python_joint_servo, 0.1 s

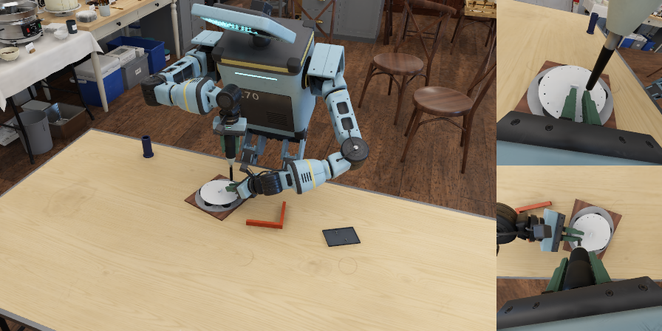R joints 112 14 -82 104 -90 98 -105, 416 1 230, 0 0 -100, 26 -97 0, 38. L joints 77 35 -80 93 -61 47 -77, 423 1 61, -22 -85 -49, -97 26 -1, 12. Torso joints 431. Base. Camera 1605 540 1090, -76 -30 -58, -37 93 0
right.servo_j([1.951, 0.241, -1.431, 1.820, -1.577, 1.711, -1.827])
right.gripper.move(0.038)
left.servo_j([1.339, 0.608, -1.402, 1.621, -1.066, 0.829, -1.343])
left.gripper.move(0.012)
torso.move(0.431)
base.move(0.000, 0.000, 0.000)

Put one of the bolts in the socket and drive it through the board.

right.servo_j([1.938, 0.329, -1.427, 1.900, -1.577, 1.712, -1.835])
right.gripper.move(0.020)
left.servo_j([1.333, 0.578, -1.417, 1.596, -1.090, 0.813, -1.335])
